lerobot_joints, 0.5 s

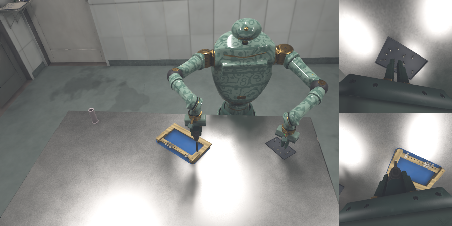R joints 114 40 -99 69 -118 111 -5, 621 -304 205, 1 0 -100, -3 -100 0, 35. L joints 88 33 -86 81 -133 102 157, 580 192 48, 0 1 -100, -63 -78 -1, 8. Torso joints 238. Base. Camera 1647 -252 1282, -74 -13 -66, -8 99 -11
{"right_j1.pos": 113.7, "right_j2.pos": 39.7, "right_j3.pos": -98.8, "right_j4.pos": 69.3, "right_j5.pos": -117.7, "right_j6.pos": 111.4, "right_j7.pos": -5.0, "right_grip.pos": 32, "left_j1.pos": 88.3, "left_j2.pos": 32.7, "left_j3.pos": -86.0, "left_j4.pos": 81.0, "left_j5.pos": -132.8, "left_j6.pos": 101.7, "left_j7.pos": 157.4, "left_grip.pos": 7, "t1.pos": 238.0, "forward.pos": 0.0, "left.pos": 0.0, "turn_left.pos": 0.0}

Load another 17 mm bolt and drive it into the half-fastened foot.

{"right_j1.pos": 113.8, "right_j2.pos": 39.8, "right_j3.pos": -98.8, "right_j4.pos": 69.4, "right_j5.pos": -117.8, "right_j6.pos": 111.4, "right_j7.pos": -5.0, "right_grip.pos": 23, "left_j1.pos": 87.4, "left_j2.pos": 32.9, "left_j3.pos": -86.0, "left_j4.pos": 81.1, "left_j5.pos": -133.1, "left_j6.pos": 100.9, "left_j7.pos": 157.8, "left_grip.pos": 8, "t1.pos": 238.2, "forward.pos": 0.0, "left.pos": 0.1, "turn_left.pos": 0.0}
